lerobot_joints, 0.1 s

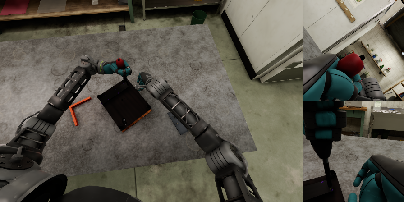R joints 47 0 -71 76 34 -48 58, 500 232 95, -19 45 -87, 93 38 -1, 6, tips 18 32 107, 18 63 107, 7 43 74, -10 40 66. L joints 5 41 -5 90 134 -74 1, 458 236 246, -42 -91 3, -91 42 -3, 0, tips 35 -61 104, 20 -36 71, 6 -35 70, -9 -32 64. Torso joints 361. Base. Camera 211 22 739, 33 14 -93, 40 -92 0
{"right_j1.pos": 47.0, "right_j2.pos": 0.5, "right_j3.pos": -70.9, "right_j4.pos": 75.7, "right_j5.pos": 33.9, "right_j6.pos": -48.3, "right_j7.pos": 57.8, "right_grip.pos": 7, "right_thumb_x.pos": 17.5, "right_thumb_y.pos": 31.7, "right_thumb_z.pos": 106.6, "right_index_x.pos": 18.0, "right_index_y.pos": 63.0, "right_index_z.pos": 107.4, "right_middle_x.pos": 6.7, "right_middle_y.pos": 43.2, "right_middle_z.pos": 74.0, "right_ring_x.pos": -10.0, "right_ring_y.pos": 40.5, "right_ring_z.pos": 66.1, "left_j1.pos": 5.3, "left_j2.pos": 41.4, "left_j3.pos": -5.3, "left_j4.pos": 90.3, "left_j5.pos": 133.7, "left_j6.pos": -73.7, "left_j7.pos": 1.2, "left_grip.pos": 0, "left_thumb_x.pos": 35.3, "left_thumb_y.pos": -61.4, "left_thumb_z.pos": 104.0, "left_index_x.pos": 19.6, "left_index_y.pos": -35.6, "left_index_z.pos": 70.7, "left_middle_x.pos": 5.8, "left_middle_y.pos": -34.6, "left_middle_z.pos": 70.1, "left_ring_x.pos": -9.1, "left_ring_y.pos": -31.5, "left_ring_z.pos": 63.6, "t1.pos": 360.9, "forward.pos": 0.0, "left.pos": 0.0, "turn_left.pos": 0.0}

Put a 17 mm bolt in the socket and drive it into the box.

{"right_j1.pos": 47.0, "right_j2.pos": 0.5, "right_j3.pos": -70.9, "right_j4.pos": 75.7, "right_j5.pos": 34.0, "right_j6.pos": -48.3, "right_j7.pos": 57.8, "right_grip.pos": 6, "right_thumb_x.pos": 17.4, "right_thumb_y.pos": 31.6, "right_thumb_z.pos": 106.6, "right_index_x.pos": 18.0, "right_index_y.pos": 62.9, "right_index_z.pos": 107.3, "right_middle_x.pos": 6.7, "right_middle_y.pos": 43.2, "right_middle_z.pos": 74.2, "right_ring_x.pos": -10.0, "right_ring_y.pos": 40.7, "right_ring_z.pos": 65.3, "left_j1.pos": 4.9, "left_j2.pos": 41.2, "left_j3.pos": -4.9, "left_j4.pos": 91.0, "left_j5.pos": 133.3, "left_j6.pos": -72.5, "left_j7.pos": 1.0, "left_grip.pos": 0, "left_thumb_x.pos": 34.7, "left_thumb_y.pos": -63.8, "left_thumb_z.pos": 102.7, "left_index_x.pos": 20.9, "left_index_y.pos": -46.5, "left_index_z.pos": 56.7, "left_middle_x.pos": 6.3, "left_middle_y.pos": -43.4, "left_middle_z.pos": 57.9, "left_ring_x.pos": -9.8, "left_ring_y.pos": -41.7, "left_ring_z.pos": 53.9, "t1.pos": 361.0, "forward.pos": -0.1, "left.pos": 0.0, "turn_left.pos": 0.0}
